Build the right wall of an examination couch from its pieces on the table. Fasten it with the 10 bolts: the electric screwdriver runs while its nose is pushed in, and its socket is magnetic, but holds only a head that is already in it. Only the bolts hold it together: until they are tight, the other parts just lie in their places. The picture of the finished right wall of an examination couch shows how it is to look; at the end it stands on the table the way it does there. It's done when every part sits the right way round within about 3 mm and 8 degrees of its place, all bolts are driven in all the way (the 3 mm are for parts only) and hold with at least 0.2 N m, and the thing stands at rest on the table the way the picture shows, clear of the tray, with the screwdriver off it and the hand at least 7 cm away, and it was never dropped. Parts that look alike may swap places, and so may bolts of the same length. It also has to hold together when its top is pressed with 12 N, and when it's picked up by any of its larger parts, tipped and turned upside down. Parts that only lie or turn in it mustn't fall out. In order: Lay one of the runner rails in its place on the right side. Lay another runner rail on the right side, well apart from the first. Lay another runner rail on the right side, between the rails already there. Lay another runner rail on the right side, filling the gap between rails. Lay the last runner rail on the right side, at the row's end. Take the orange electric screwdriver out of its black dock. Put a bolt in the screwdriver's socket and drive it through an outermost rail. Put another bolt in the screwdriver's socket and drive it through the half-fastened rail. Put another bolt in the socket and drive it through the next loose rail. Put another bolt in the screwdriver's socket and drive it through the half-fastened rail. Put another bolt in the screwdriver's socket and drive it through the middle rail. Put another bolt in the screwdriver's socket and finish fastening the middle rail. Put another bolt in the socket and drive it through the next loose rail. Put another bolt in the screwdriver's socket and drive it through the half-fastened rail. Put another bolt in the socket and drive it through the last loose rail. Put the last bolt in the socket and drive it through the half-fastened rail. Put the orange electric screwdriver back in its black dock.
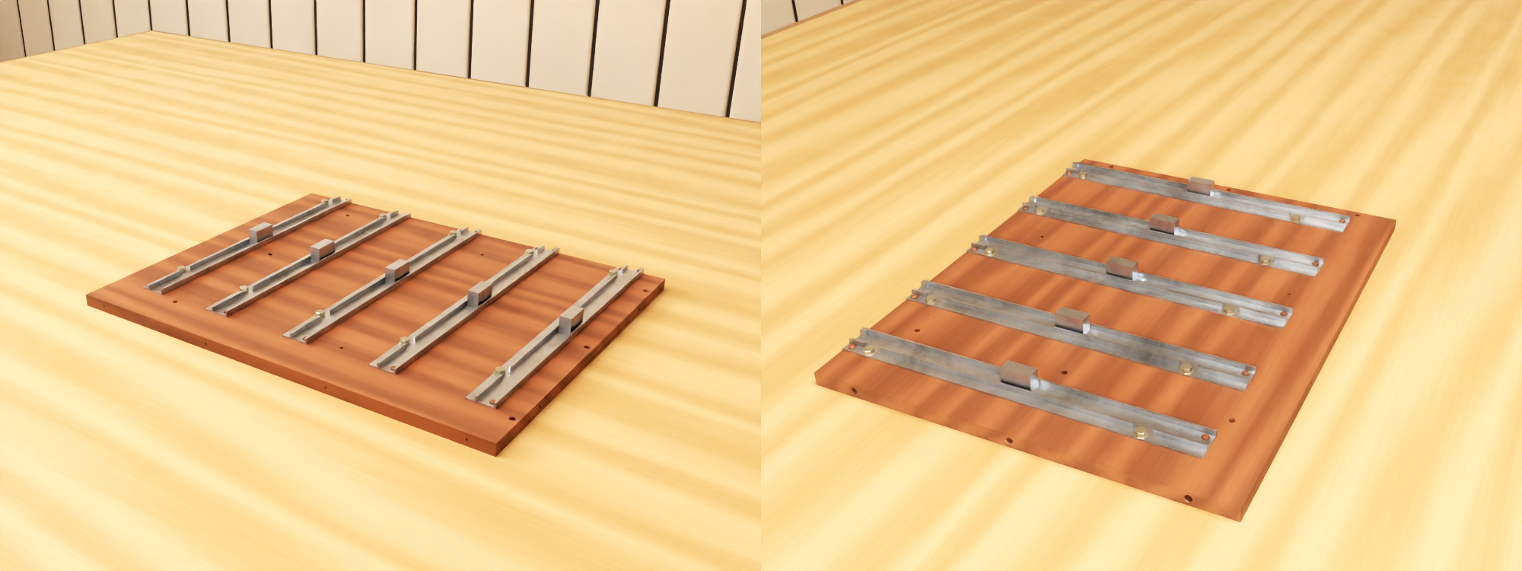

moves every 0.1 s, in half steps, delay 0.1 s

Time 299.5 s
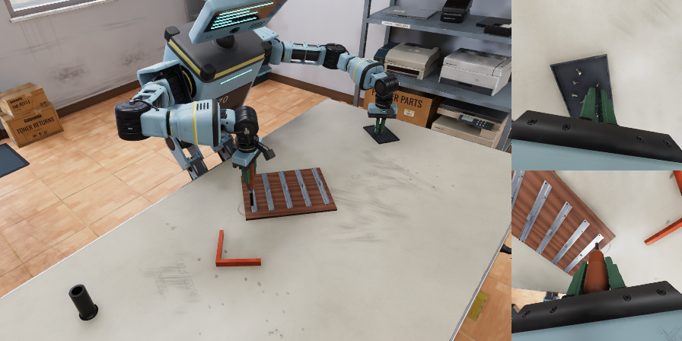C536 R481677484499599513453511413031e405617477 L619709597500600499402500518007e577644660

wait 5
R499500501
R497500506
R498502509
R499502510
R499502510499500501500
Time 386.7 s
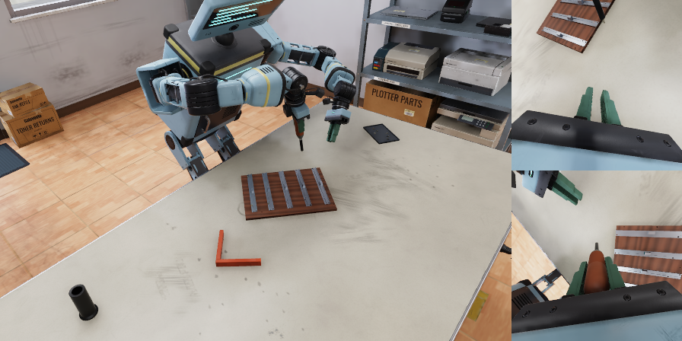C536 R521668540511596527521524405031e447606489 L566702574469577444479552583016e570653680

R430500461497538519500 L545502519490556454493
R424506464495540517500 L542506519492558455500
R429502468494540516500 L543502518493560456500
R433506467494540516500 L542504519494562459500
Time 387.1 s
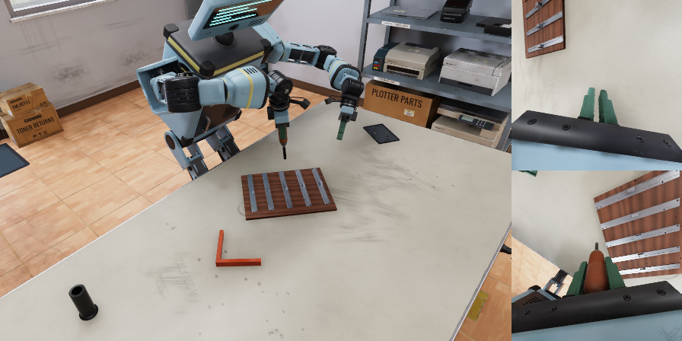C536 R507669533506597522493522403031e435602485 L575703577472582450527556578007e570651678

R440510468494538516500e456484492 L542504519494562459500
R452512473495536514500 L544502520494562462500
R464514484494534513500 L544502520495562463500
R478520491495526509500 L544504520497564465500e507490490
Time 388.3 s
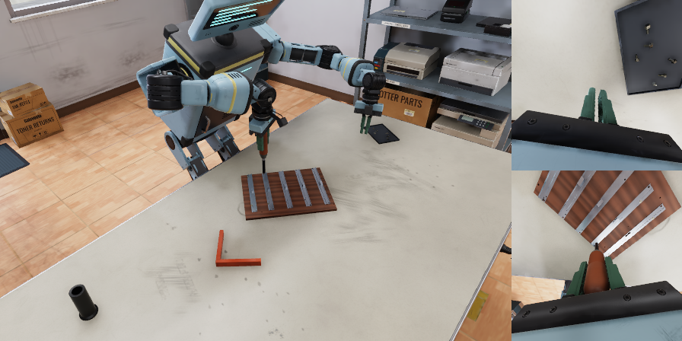C536 R493674526498599514452511413031e428600483 L603704590485596476590503456007e574648671

L544502520504570477500
L542506519505570480500
L545504519503570481500
L544504520505570483500
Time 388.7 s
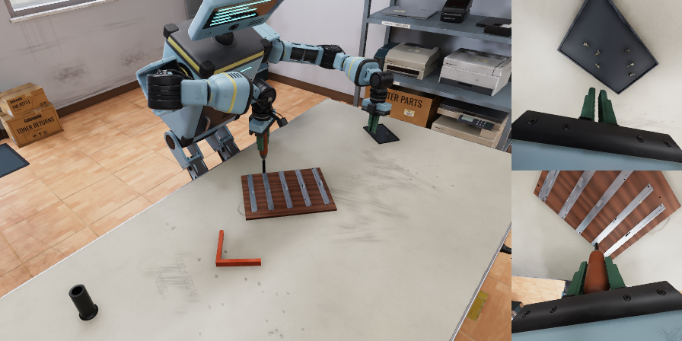C536 R493675526498599514452511413031e428600483 L614705595491599486549492413007e575647667

L542504519508572483500
L541506518508572485500
L539508516508572488500e506490478
L532510515508568488500
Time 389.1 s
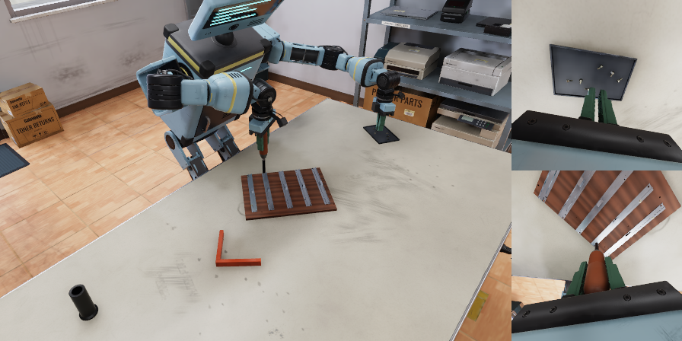C536 R493675526498599514452511413031e428600483 L623707599496600495495494400007e576646662

L523510513508560491500
R500498500 L512512508507548493500
L506512503504534496500
L501508501503518497500
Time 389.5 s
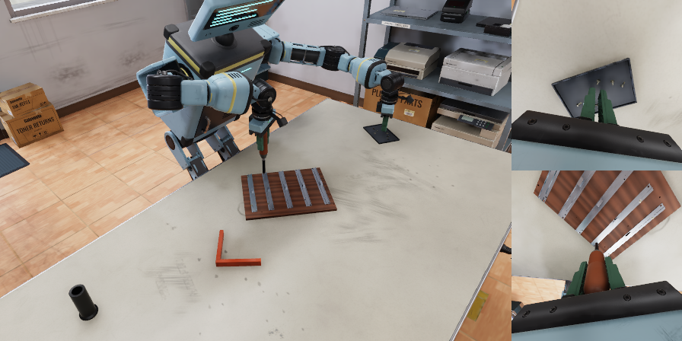C536 R493675526498599514452511413031e428601483 L626709601501600500461500408007e576646659

hold
hold
hold
hold
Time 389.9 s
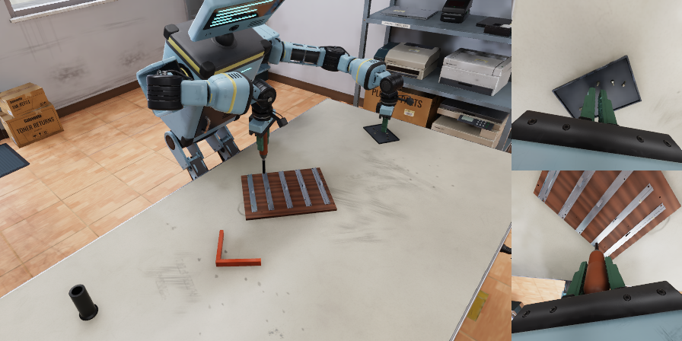C536 R493675526498599514452511413031e428601483 L626710601501600500457501410007e576646659

hold
hold
hold
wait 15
R496504502
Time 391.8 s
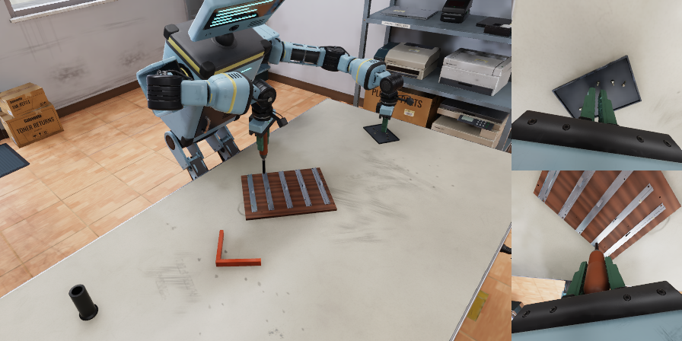C536 R493675526498599514452511413031e428601483 L626710601501600500457501410007e576646660

R492512503
R493512505
R497508503e503496500
R500504506
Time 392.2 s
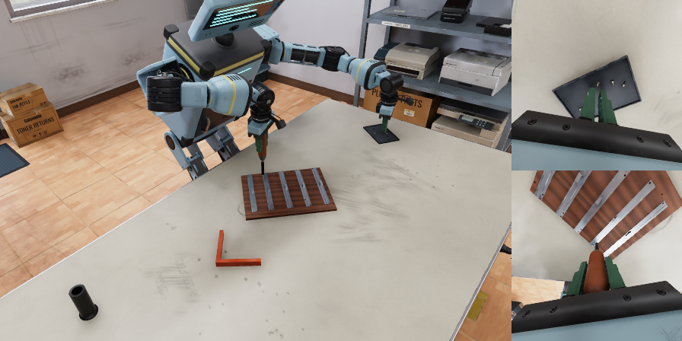C536 R492677527498599514452511413031e428601483 L626709601501600500457501410007e576646659

R499502507499500499500
R496500513493500499500
R498496520486500498500
R497498521483498498500
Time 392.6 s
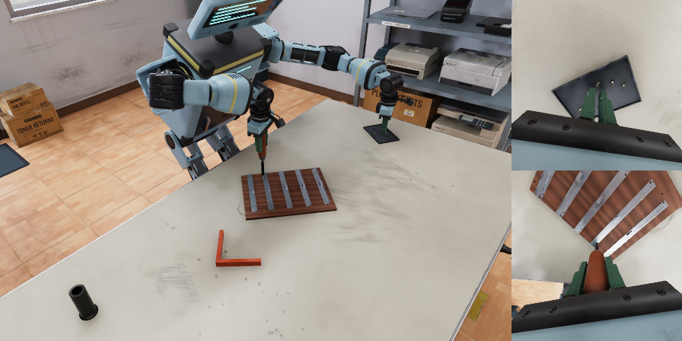C536 R492677530499600507452506413031e431598485 L626710601501600500457501410007e576645659

R497498516486500498500
R496498510491500498500
R499498504497500500500
hold
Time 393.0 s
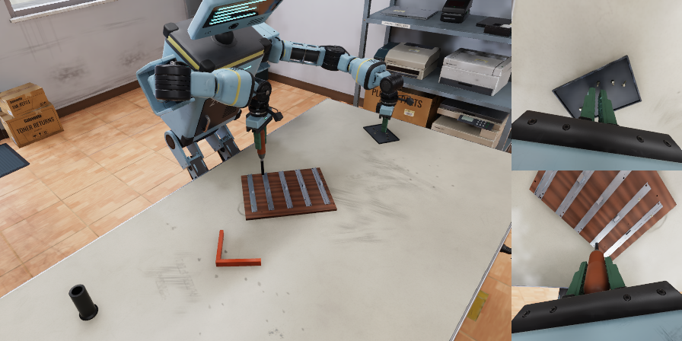C536 R491677532501600500452500412031e434596487 L626710601501600500457501410007e576645659

hold
hold
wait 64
R500502500
R500508500
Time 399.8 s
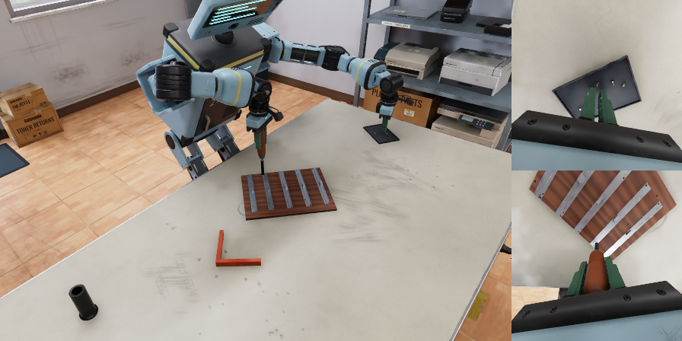C536 R491678532500600500452500412031e434596487 L626710601501600500457501410007e576645659

R500510500
R500512500
hold
hold
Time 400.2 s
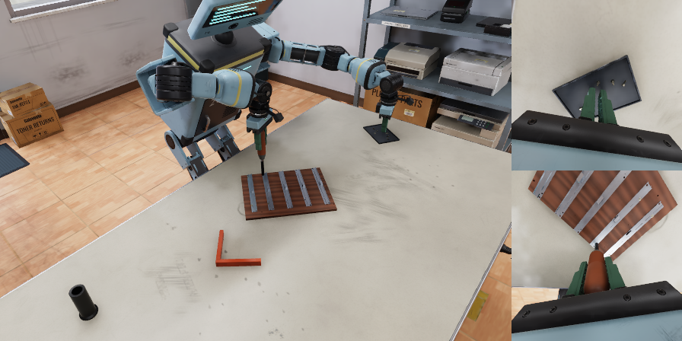C536 R491679532500600500452500412031e435596487 L626709601501600500457501410007e576645659

hold
R499508499
hold
hold
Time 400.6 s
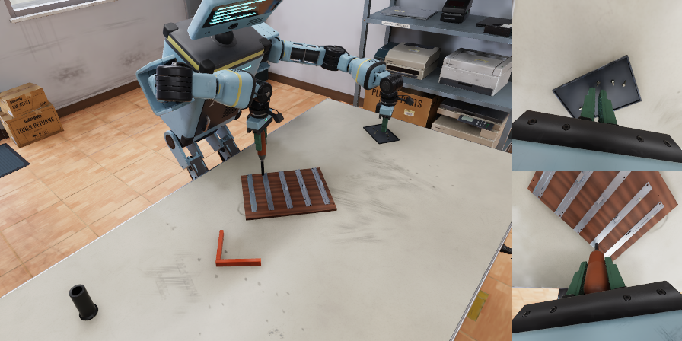C536 R491679532500600500452500412031e435597487 L626710601501600500457501410007e576645659

hold
hold
Re499564477
R500508500e499564477 L503502500501500501500
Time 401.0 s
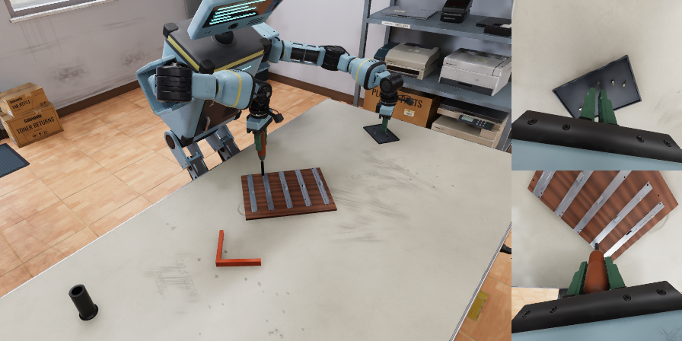C536 R491679532500600500452500412031e435597487 L626710601501600500457501410007e576645659

L507504498500502503500
R500510497 L507506495
R500508500500500500500 L504508498
L503512500
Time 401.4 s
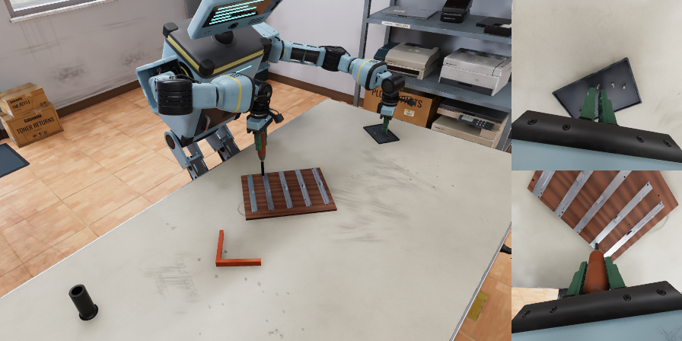C536 R492679532500600500452500412031e434604484 L627710601500600500456500410007e576646657

R499508501 L501512499
L501510499
L500508500
R500510500 L500510500
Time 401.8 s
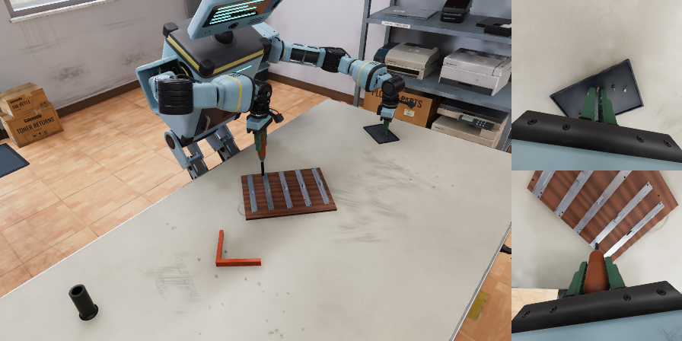C536 R491679532500600499453500412031e435604484 L628713601500600500456500410008e576647656

L500512500501500501500
L500500500
hold
hold
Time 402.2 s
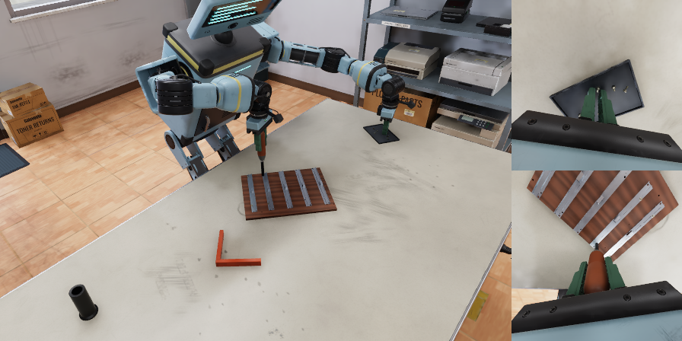C536 R492680532500600499452499412031e435604484 L628713601500600501456501410007e576647656

hold
hold
hold
L500502500500500500492
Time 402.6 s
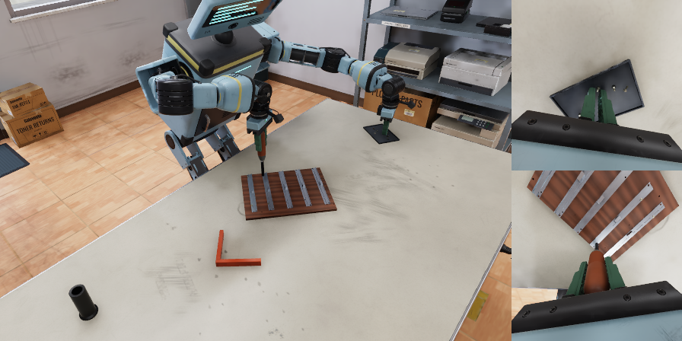C536 R491680532500600499453500412031e435604484 L627713601500600501456501410007e576647656

hold
R500510500
hold
hold
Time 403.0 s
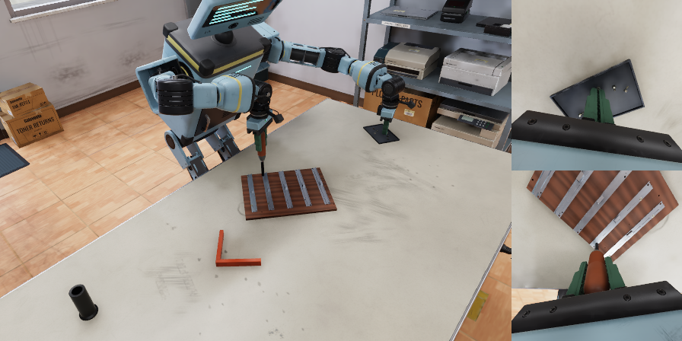C536 R492680532500600499452499412031e435604484 L627713601500600501456501410002e576647656

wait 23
R495506493505500497500 L500496500
R495498488512500495500 L500484500501500499500
R488498481519500490500 L500476497499490499500
R482504473527500484500 L496480496496472502500
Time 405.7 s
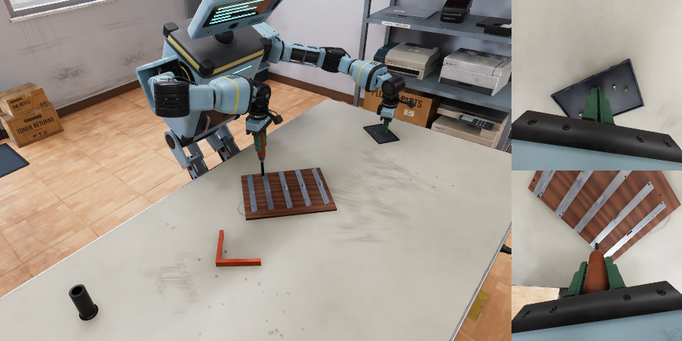C536 R490679530504600508453508412031e427607481 L627710601501600501459501409002e576646657

R480508468532500483500 L487486494492452506500
R481512467533500484500 L477490487492436509500
R481512470530500484500 L469494483492430512500
R486510477525502487500 L462494482491428513500
